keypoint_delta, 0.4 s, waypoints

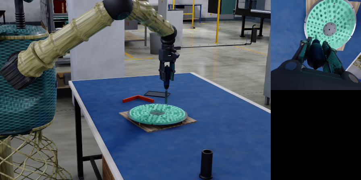R 165 442 1805, 0 100 1, -96 0 -28, 34. Base. Camera 646, 0 27 96, 100 0 0

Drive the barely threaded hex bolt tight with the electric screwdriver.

R511504529490500498509501503 B500500500
